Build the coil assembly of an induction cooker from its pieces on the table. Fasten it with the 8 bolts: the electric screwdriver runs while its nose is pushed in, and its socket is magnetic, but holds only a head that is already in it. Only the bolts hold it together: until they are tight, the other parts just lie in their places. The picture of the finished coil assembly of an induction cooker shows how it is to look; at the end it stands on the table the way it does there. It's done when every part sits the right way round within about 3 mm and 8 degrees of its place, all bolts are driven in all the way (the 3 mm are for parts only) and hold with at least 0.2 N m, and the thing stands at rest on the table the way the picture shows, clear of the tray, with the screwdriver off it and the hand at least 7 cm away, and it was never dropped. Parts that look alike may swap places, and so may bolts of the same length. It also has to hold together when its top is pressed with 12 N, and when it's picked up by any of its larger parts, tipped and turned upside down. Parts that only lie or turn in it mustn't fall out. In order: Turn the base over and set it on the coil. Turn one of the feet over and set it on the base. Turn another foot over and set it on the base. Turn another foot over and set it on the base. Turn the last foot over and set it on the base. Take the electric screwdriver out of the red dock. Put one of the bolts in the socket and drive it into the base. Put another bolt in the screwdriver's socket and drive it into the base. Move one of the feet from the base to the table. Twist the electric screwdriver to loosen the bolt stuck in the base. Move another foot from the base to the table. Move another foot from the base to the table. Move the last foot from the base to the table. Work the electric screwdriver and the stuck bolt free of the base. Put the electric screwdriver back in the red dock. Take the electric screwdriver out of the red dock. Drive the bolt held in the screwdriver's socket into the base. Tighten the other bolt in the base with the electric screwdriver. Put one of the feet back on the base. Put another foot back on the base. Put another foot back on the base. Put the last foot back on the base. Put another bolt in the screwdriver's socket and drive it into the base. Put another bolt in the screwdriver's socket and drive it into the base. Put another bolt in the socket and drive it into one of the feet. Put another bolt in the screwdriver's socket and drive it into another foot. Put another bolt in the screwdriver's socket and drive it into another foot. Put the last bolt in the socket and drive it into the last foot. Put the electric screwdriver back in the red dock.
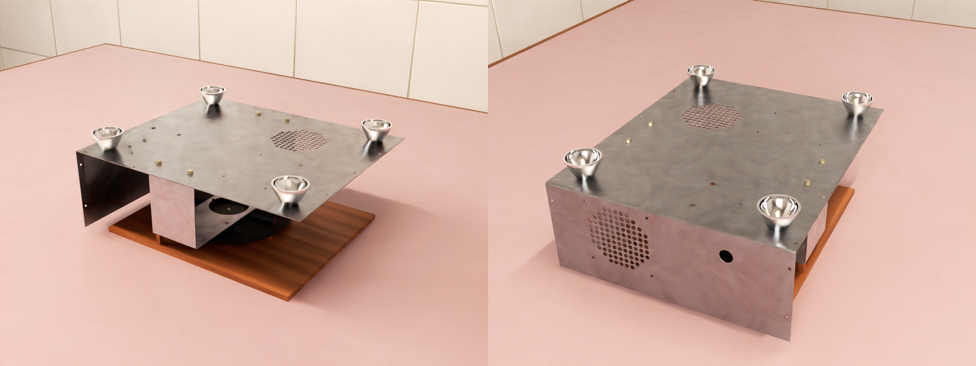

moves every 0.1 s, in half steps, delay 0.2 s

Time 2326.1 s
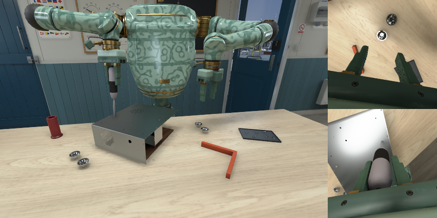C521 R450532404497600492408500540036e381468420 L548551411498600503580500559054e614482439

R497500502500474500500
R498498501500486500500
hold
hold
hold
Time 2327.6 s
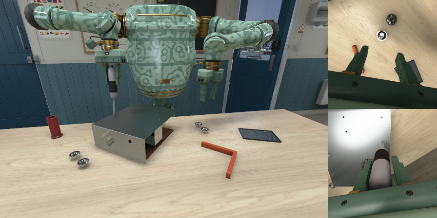C521 R449532404498600492402500522036e379467421 L548551411498600503580500559054e614482439

R497500499500468500500
R499500498498468501500
R497498499498470501500
R497498499500468500500
R497500499500468500500
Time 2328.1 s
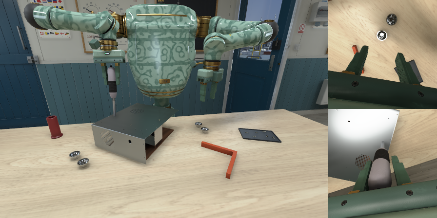C521 R448532404501600491400500493036e378467423 L548551411498600503580500559054e614482439

R497500499500478500500
hold
hold
hold
hold
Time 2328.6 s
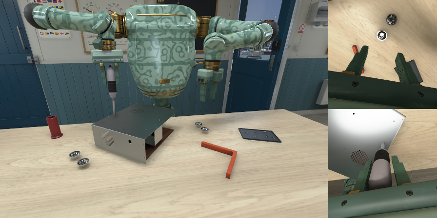C521 R448532404502600491403500477036e377466425 L548551411498600503580500559054e614482439

hold
hold
hold
hold
hold
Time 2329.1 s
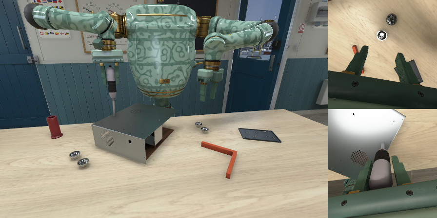C521 R448532404502600491403500477036e377466424 L548551411498600503580500559054e614482439

hold
R500500500500500500520
hold
hold
hold
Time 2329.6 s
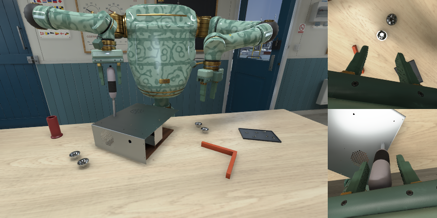C521 R448532404502600491403500477056e377466424 L548551411498600503580500559054e614482439

hold
hold
hold
hold
hold
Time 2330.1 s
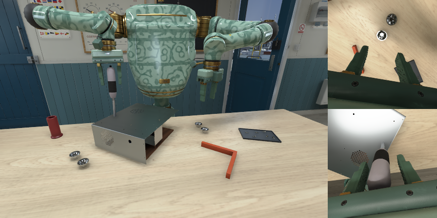C521 R448532404502600491403500477056e377466424 L548551411498600503580500559054e614482439

hold
hold
hold
hold
hold
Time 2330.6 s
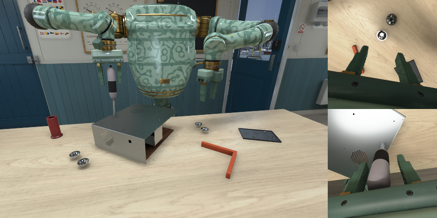C521 R448532404502600491403500477056e377466424 L548551411498600503580500559054e614482439

hold
hold
hold
hold
hold
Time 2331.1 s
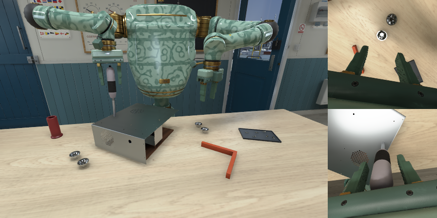C521 R448532404502600491403500477056e377466424 L548551411498600503580500559054e614482439

hold
hold
hold
hold
hold
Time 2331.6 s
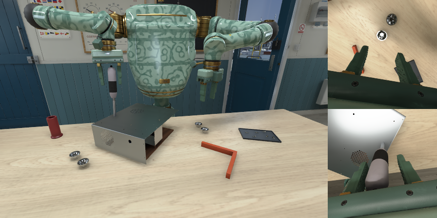C521 R448532404502600491403500477056e377466424 L548551411498600503580500559054e614482439

hold
hold
hold
hold
hold
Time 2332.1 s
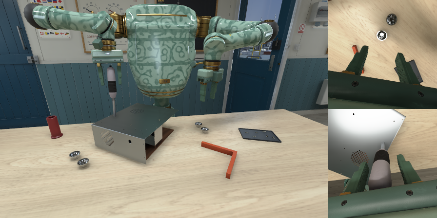C521 R448532404502600491403500477056e377466424 L548551411498600503580500559054e614482439

hold
hold
hold
hold
hold
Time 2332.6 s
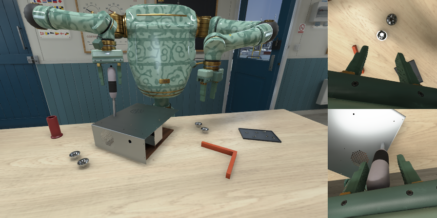C521 R448532404502600491403500477056e377466424 L548551411498600503580500559054e614482439

hold
hold
hold
hold
hold
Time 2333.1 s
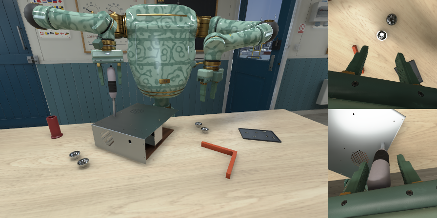C521 R448532404502600491403500477056e377466424 L548551411498600503580500559054e614482439

hold
hold
hold
hold
hold
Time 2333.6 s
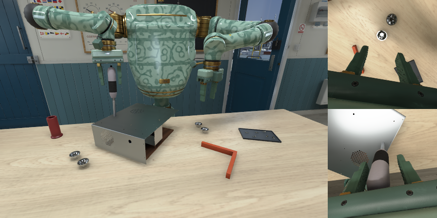C521 R448532404502600491403500477056e377466424 L548551411498600503580500559054e614482439

hold
hold
hold
hold
hold
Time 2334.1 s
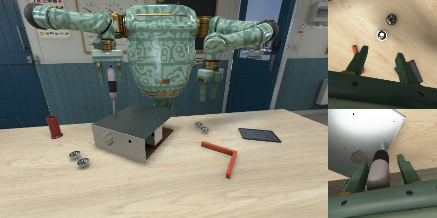C521 R448532404502600491403500477056e377466424 L548551411498600503580500559054e614482439

hold
hold
hold
hold
hold
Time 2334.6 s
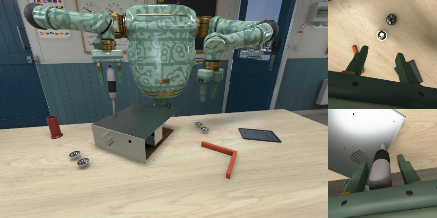C521 R448532404502600491403500477056e377466424 L548551411498600503580500559054e614482439

hold
hold
hold
hold
hold
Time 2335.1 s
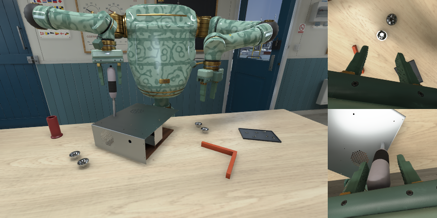C521 R448532404502600491403500477056e377466424 L548551411498600503580500559054e614482439

hold
hold
hold
hold
hold
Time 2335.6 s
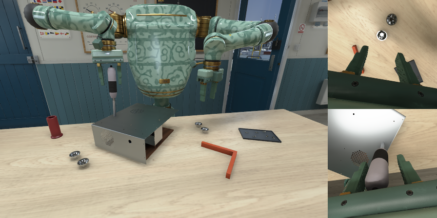C521 R448532404502600491403500477056e377466424 L548551411498600503580500559054e614482439

R499498503500502500503
R499498503500516500500
R499500503502530499495
R499500503501536497500
R500498500501536497500
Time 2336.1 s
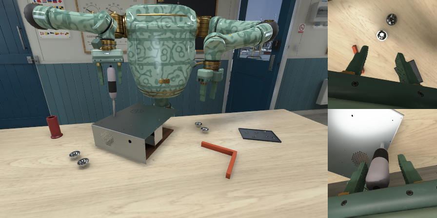C521 R448532404501600491401500489057e377467424 L548551411498600503580500559054e614482439

R500498500501536497500
R501500502501536497500
R501500502499536498500
R500500500499536498500
R500500500501536497500
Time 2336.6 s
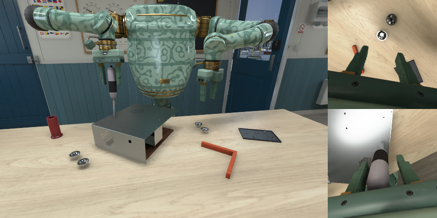C521 R448532404500600491404503527054e377468424 L548551411498600503580500559054e614482439

R501500502501538497500e502498496
R501500502501536497500
R500500500501536497500
R500498500499536498500
R500498500499536498500
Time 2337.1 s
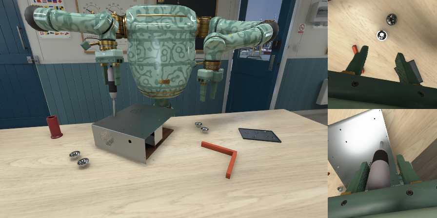C521 R448532404500600492420505559054e378469423 L548551411498600503580500559054e614482439

R500500500499536498500
R502500499499536498500
R501500502501536497500
R501500502501536497500
R501498502498536497500
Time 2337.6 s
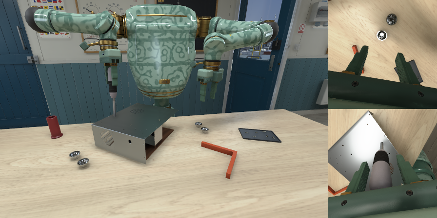C521 R448532404499600492442506582054e378470422 L548551411498600503580500559054e614482439

R501498502499536498500
R499500503499536498500
R500500500498536497500
R500500500500536496500
R500500500500536496500
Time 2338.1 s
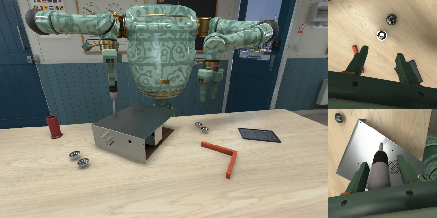C521 R448532404498600491475508596054e378472422 L548551411498600503580500559054e614482439

R501498502498536497500
R501498502499536498500
R501498502501536497500
R501498502500536496500
R499500503498536497500
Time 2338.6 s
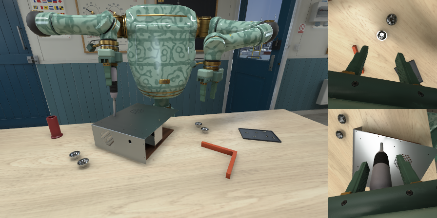C521 R449532404498600492510509599054e379474422 L548551411498600503580500559054e614482439

R498500501498536497500
R500500500500536496500
R500500500501536497500
R500500500499538498500
R500498500498536497500
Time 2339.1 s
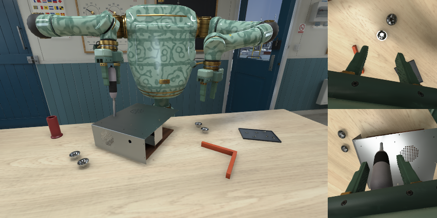C521 R448532404498600492548508588054e378475423 L548551411498600503580500559054e614482439

R499498503500536496500
R498500501500536496500
R500500500498536497500
R500500500499536498500
R500500500501536497500
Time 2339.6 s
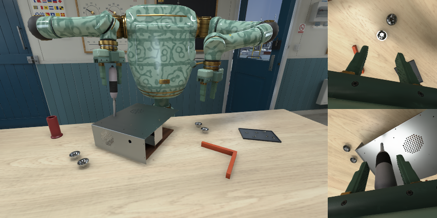C521 R448532404499600491575507566054e378477423 L548551411498600503580500559054e614482439

R500500500500536496500
R500500500498536497500
R501498502498536497500
R501498502498536497500
R498500501501536497500
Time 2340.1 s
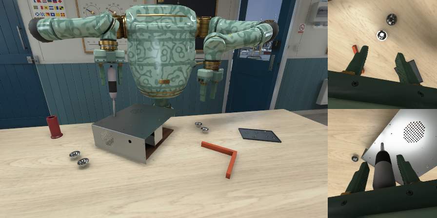C521 R448532404499600491594504535054e378479423 L548551411498600503580500559054e614482439

R498500501501536497500
R501498502498536497500
R501498502498536497500e500498500
R500500500501536497500
R500500500501536497500
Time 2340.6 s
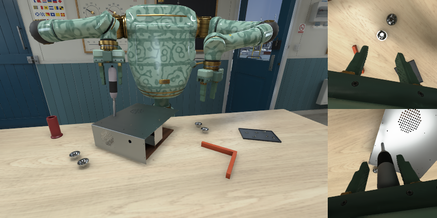C521 R448532404499600490600502504054e378480424 L548551411498600503580500559054e614482439

R501500502498534497500
R501498502499520498500
R499500503500506500500
hold
hold
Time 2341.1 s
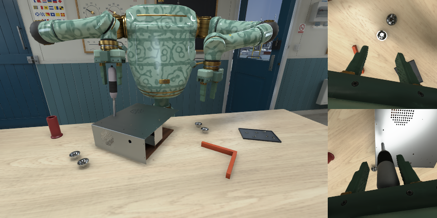C521 R448532404498600491598500480054e378481424 L548551411498600503580500559054e614482439

hold
hold
hold
hold
hold
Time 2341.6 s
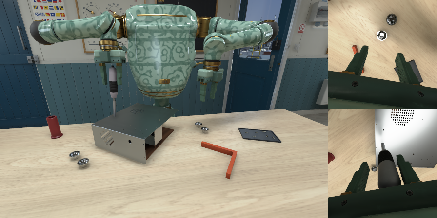C521 R448532404498600491598500481054e378481424 L548551411498600503580500559054e614482439

hold
hold
hold
hold
hold
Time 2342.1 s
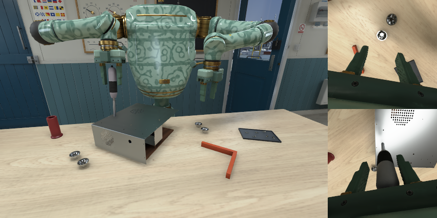C521 R448532404498600491598500481054e378481424 L548551411498600503580500559054e614482439

hold
hold
hold
R500498500500500500482
hold
